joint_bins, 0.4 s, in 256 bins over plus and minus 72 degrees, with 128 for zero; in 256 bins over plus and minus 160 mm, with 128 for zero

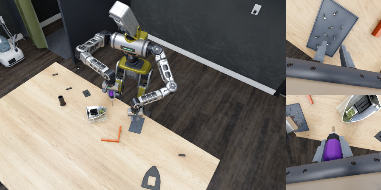R joints 101 9 -97 82 102 -87 61, 451 18 1005, -1 1 -100, 18 -98 -1, 32. L joints 56 41 -70 90 65 -87 -113, 463 209 812, -1 0 -100, 36 -93 0, 34. Torso joints 421. Base. Camera 1345 524 2222, -62 -19 -76, -35 94 5

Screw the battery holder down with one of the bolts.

128 128 128 128 128 128 128 51 128 128 128 128 128 128 128 60 128 128 128 128
